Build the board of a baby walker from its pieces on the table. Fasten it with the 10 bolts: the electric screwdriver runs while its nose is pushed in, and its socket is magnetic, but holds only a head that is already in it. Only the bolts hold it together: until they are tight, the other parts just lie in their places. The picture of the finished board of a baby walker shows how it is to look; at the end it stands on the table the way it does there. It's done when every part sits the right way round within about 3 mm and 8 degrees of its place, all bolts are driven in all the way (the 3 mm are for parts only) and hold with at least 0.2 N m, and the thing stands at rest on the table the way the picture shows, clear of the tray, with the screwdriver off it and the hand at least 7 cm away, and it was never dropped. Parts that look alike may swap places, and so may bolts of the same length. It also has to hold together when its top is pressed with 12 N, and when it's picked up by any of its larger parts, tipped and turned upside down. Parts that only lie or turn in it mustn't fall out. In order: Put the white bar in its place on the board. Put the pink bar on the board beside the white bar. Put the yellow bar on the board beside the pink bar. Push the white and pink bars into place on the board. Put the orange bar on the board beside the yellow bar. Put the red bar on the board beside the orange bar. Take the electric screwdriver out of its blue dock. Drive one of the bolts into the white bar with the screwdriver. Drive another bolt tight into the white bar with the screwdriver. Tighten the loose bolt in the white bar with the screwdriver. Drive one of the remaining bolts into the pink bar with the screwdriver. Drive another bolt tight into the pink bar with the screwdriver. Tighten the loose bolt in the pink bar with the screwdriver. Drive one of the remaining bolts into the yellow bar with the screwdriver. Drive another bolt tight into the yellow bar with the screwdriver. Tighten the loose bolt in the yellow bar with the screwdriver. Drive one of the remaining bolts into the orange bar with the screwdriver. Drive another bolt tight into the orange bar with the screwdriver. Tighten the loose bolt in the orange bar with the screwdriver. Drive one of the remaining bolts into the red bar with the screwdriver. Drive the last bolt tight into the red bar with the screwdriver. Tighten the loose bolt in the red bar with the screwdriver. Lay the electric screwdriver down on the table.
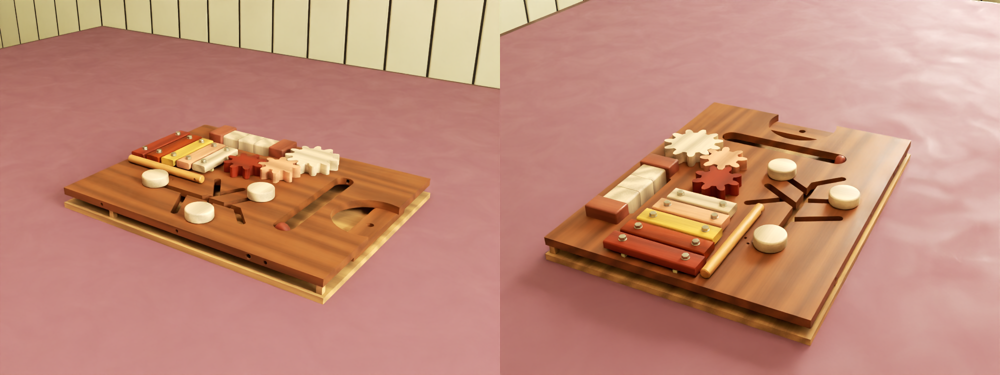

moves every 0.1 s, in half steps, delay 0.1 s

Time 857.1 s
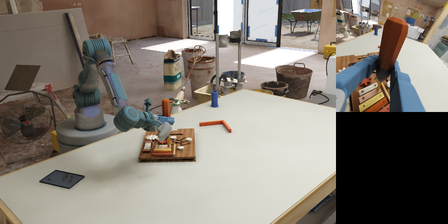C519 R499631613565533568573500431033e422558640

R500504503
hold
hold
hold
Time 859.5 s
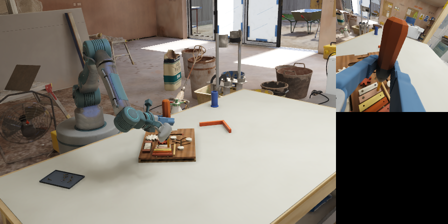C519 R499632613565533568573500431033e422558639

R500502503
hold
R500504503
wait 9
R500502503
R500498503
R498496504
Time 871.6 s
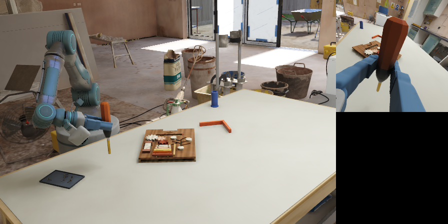C519 R433624585589535531533500406033e383547643

R401496461499520502500
R400496463499520502500
R398498462499522502500
R398498462500522502500
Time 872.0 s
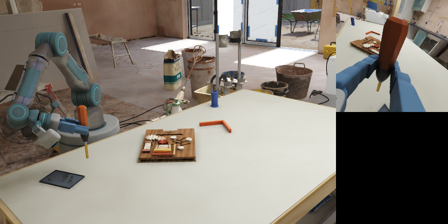C519 R414624578592536519520500402033e374548643

R397500463500522502500
R398502461500522500500
R405512464500522500500
R414526467500522502500
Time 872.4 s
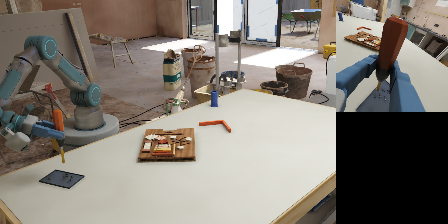C519 R389626568593536502502500400033e361553642

R431538472500518502500
R458542485500514500500
R484536495500508500500
R498518500
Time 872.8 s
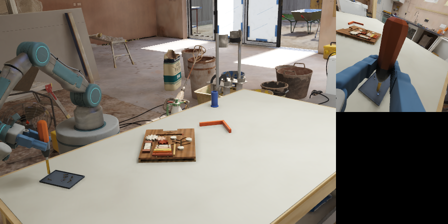C519 R379635564593536492491499400033e354557640

hold
hold
hold
hold
hold
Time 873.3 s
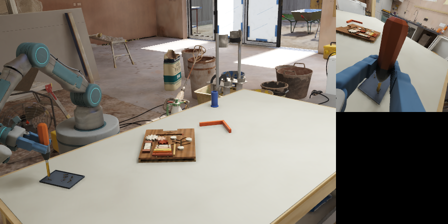C519 R379636564593537492491499400033e354558640

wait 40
R498496502
R496498500
R494498500
R496498500
R496500500
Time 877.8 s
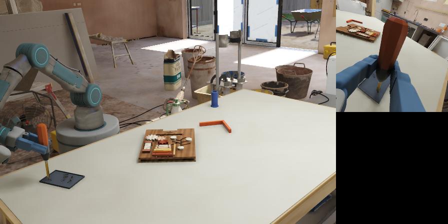C519 R379636563593537492491499400033e354558639

R498502500
R498502502
R500500504
R500498504
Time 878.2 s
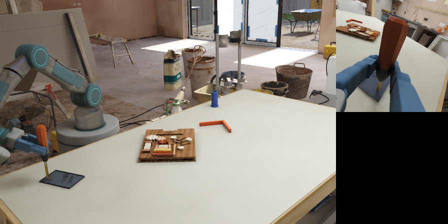C519 R378637563593537492492499400033e354559639

R500498502
R500498502
R500498504
R500498504
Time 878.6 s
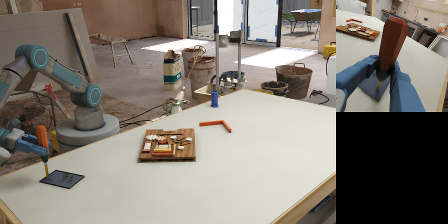C519 R378638563593537492491499400033e353559639

R500498502
R500500502
R500496502
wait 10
R506498498500502500500
R513498491500506500500
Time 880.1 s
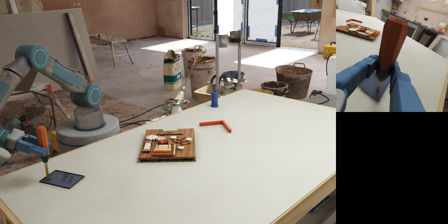C519 R378638563593537492491500400033e353560638

R521496486500508500500
R525496485500510498500
R524498485500512498500
R524498484500512500500
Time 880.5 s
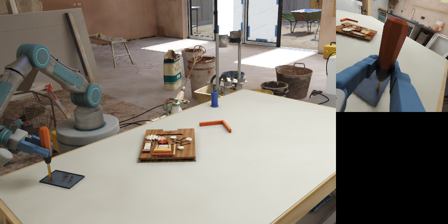C519 R383638560592536486485500401033e356558639

R524496484498512500500
R523496483498510500500
R523496485500510500500
R523498485500512500500
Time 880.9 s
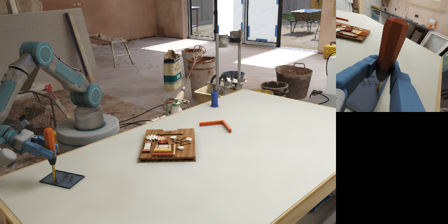C519 R387638556591537479478500403033e359556639

R523496484500512500500
R522496483499510498500
R525496484498510499500
R525496486498510501500
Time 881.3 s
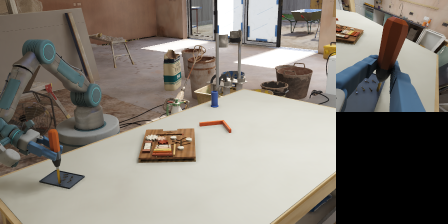C519 R392638552589537472470500405033e362555640

R523496486500508500500
R521496486
R514496493
hold
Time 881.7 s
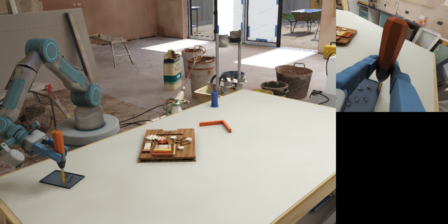C519 R398638548587537468465500406033e365554639

R501496502
hold
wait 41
R501492504
R502486506498496501500
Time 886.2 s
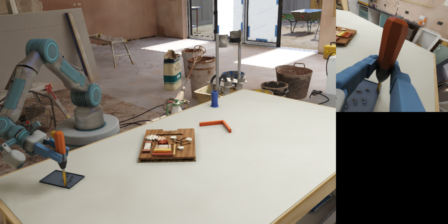C519 R398638548587537467465500406033e365554639

R505480509494490502500
R507482514491482505500
R511488522487474506500
R511492526485468506500
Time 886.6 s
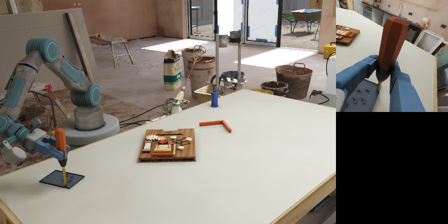C519 R399635550589538474474495404033e366554639

R511494524485468507500
R510496525485468508500
R508496526484466508500
R504496526483468509500
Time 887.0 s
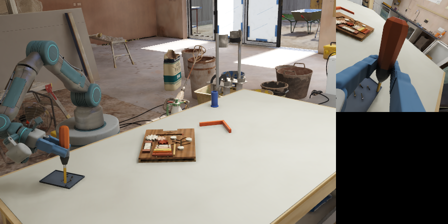C519 R402635555591541491499482402033e366556636

R504498527485468508500
R504500528484468509500
R502500528485468508500
R498498527486468509500
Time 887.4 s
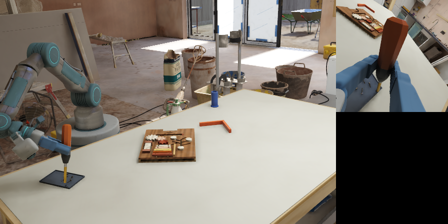C519 R402636560588547507524470407033e368558634

R496500527485468508500
R496502528484466507500
R494502527485466509500
R493504525486468509500
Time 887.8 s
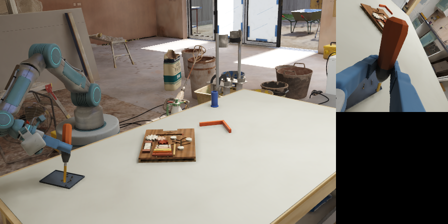C519 R402637565582553521544463418033e369558633

R492504525485468508500
R489504525484468507500
R487504525484468509500
R487506523485468509500
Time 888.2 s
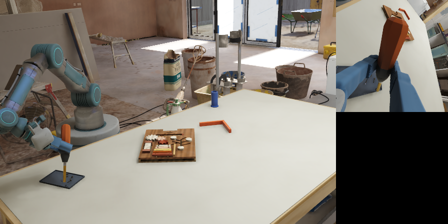C519 R400639569572561532565458436033e372558633

R486506522485468510500
R482506520485468509500
R481506519484468508500
R481508517484468509500
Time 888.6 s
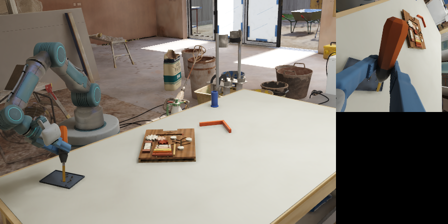C519 R396641574557571541582456462033e375557634

R480508516485468510500
R479508515485468511500
R479506513484468510500
R478506512483466509500
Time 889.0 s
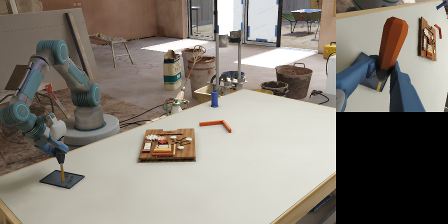C519 R392644577542580544591459488033e378554636

R477508509485468510500
R476508507485468511500
R476506506484468510500
R474506504483468509500
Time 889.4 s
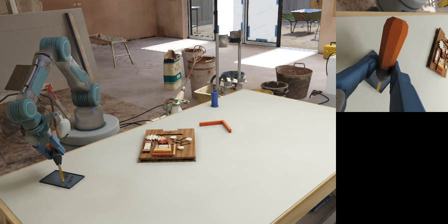C519 R388647578527586542593465512033e380552638

R473506502485468510500
R475506501484468509500
R477508500483468510500
R477506498484468509500
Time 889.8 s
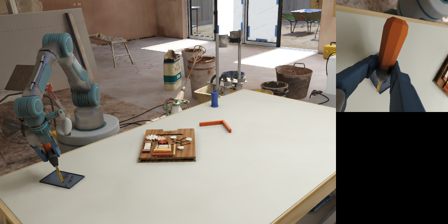C519 R382649579512592536589473538033e382549641

R478504495483468510500
R477504493484468510500
R476502493483468509500
R478504489484468509500
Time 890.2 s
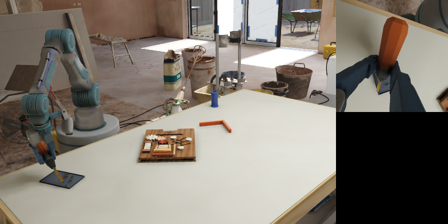C519 R376652577497597525576486563033e384545646

R480502489484470510500
R486504492486476509500
R490504495490482507500
R495502497494490502500
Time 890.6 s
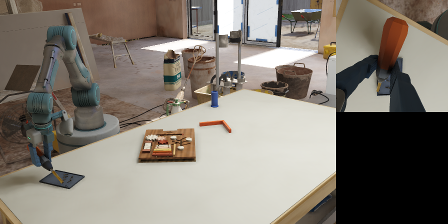C519 R373654575488598514563497577033e385543648

hold
hold
R500494503
hold
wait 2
